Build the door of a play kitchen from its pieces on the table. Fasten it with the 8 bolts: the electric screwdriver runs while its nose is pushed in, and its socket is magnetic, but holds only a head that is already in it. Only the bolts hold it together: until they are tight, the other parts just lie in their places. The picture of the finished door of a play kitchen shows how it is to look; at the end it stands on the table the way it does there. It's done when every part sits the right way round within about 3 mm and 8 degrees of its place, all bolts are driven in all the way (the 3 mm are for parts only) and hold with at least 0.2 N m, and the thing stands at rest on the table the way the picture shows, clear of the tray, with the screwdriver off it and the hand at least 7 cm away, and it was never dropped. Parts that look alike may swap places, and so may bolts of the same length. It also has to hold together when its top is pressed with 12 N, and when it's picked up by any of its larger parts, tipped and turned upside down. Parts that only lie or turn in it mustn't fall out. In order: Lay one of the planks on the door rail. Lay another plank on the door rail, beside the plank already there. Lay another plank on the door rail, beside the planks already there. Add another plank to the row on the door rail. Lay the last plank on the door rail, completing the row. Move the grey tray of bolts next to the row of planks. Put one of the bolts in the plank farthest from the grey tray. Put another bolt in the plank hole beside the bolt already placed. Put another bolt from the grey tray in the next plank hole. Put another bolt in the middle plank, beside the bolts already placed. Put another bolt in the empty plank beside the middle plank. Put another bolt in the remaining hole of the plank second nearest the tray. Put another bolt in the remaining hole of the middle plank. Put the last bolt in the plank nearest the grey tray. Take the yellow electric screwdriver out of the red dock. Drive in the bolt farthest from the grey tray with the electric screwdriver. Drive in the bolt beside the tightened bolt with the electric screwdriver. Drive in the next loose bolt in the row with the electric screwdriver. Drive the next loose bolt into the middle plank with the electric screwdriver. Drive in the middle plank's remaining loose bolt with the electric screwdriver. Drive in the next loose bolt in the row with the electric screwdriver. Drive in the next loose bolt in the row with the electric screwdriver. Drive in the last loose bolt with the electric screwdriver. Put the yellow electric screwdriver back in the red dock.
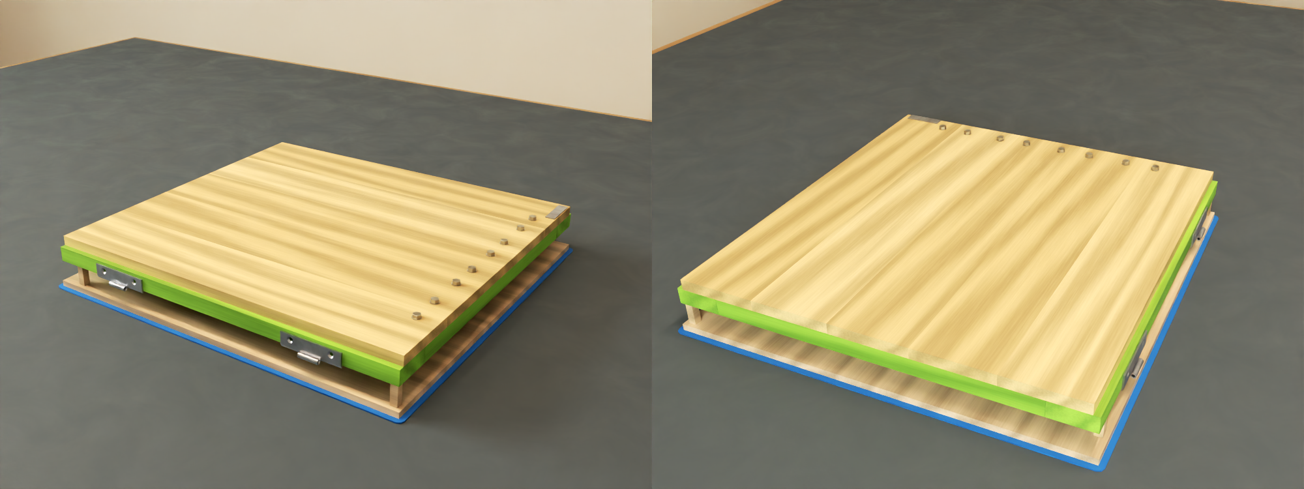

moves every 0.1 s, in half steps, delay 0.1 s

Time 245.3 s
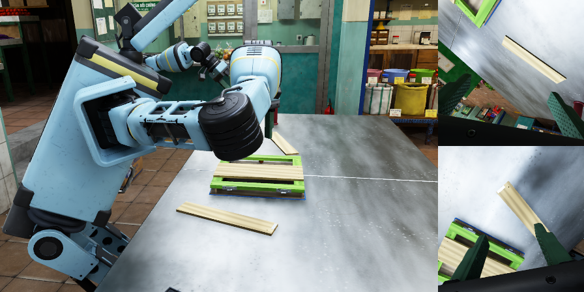C519 R524573475500600500418500443065e505542404 L520569630571570493475534591110e411548660

L553464550551528454500
L547460549558526454500
L540456550565524453500
L535454546571524454500
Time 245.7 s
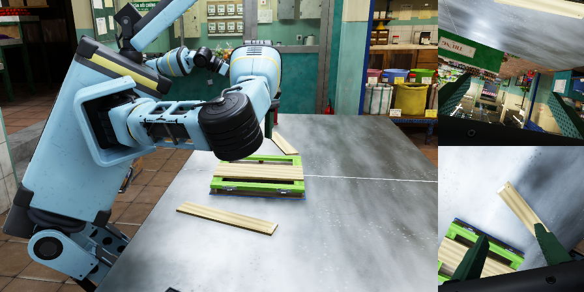C519 R524573475500600500418500443065e505542404 L532561641589545498502500600110e409551660

L529452541576522455500
L524452532583520457500
L520450523590520457500
L516452511597520456500
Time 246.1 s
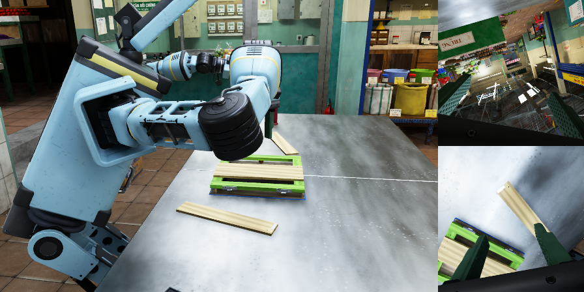C519 R524573475500600500418500443065e505542404 L539551650599514498509442581110e408553660

L514456495605518456500
L512466479609518458500
L510476467610520460500e525498496
L507490457608522464500
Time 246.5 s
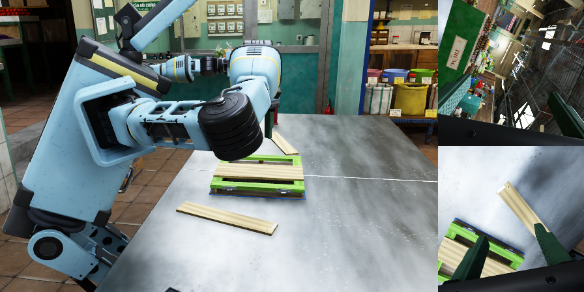C519 R524573475500600500418500443065e505542404 L542542649598488483491402515110e411555660

L505504451606524465500
L503522450604526469500
L499534456602528473500e531482494
L495546461599530475500
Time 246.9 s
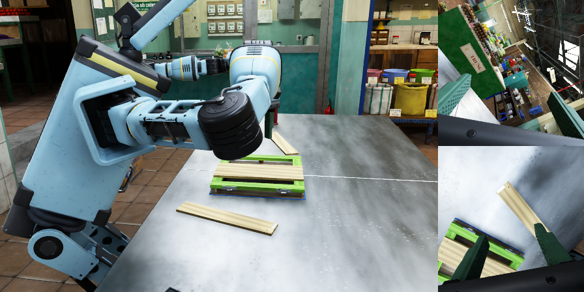C519 R524573475500600500418500443065e505541404 L543543639589489455463426444110e417553659

L491558472597532479500e530476493
L488566484594536484500
L483570498589536488500
L478574511584538492500e526474491
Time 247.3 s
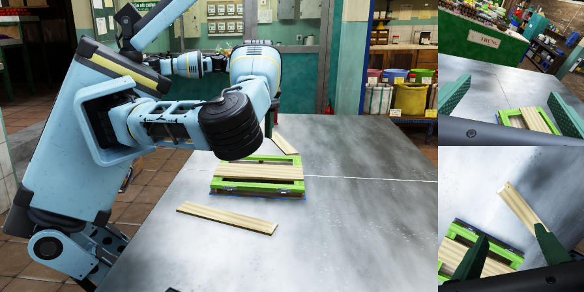C519 R524573475500600500418500443065e505542404 L541555633575518436438487423110e424548657

L474568525579538498500
L471564537576538501500
L468560547569538505500
L465550557564536509500
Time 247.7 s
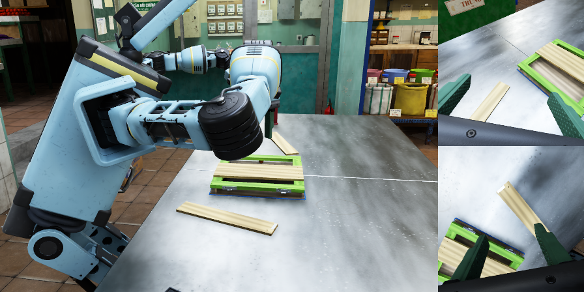C519 R524573475500600500418500443065e505542404 L535570638557555439419530450110e429543655

L461538562560534513500
L458530564555532516500
L458522564549528518500
L459512566543526517500
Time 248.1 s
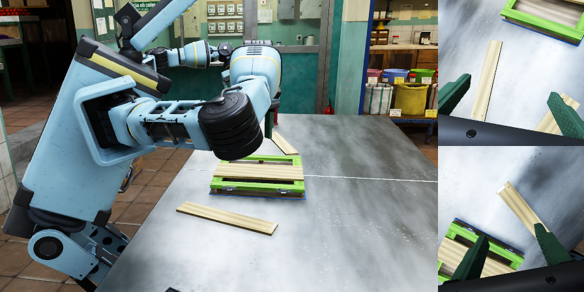C519 R524573475500600500418500443065e505542404 L527579651537583458407536490110e433538653

L460506563539524518500
L461498557533520520500
L463494551529516518500
L467490545525514516500
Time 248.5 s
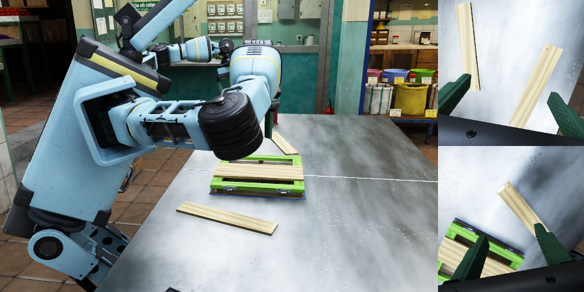C519 R524573475500600500418500443065e505542404 L517581665518596480404521516110e435534651

L470490540519512516500
L475488534516510515500
L479490526514508512500
L484490519512506509500
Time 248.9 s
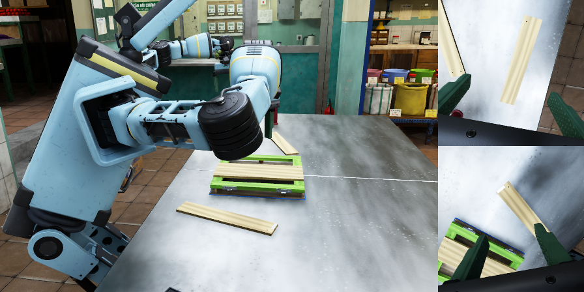C519 R524573475500600500418500443065e505542404 L510579674505600494404506528110e436532650

L488494514508502507500
L493498508
hold
L500500500
